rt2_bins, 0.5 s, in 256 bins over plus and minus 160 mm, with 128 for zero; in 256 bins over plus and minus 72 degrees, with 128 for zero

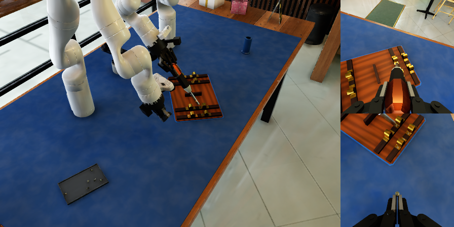R 434 -262 869, 8 33 -94, 97 -24 0, 2. L 367 -69 939, 61 12 -78, 31 -95 10, 30. Camera 875 -877 1617, -40 60 -70, 83 55 0

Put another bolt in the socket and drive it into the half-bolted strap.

0 128 128 128 128 128 128 255 134 128 165 110 139 129 254
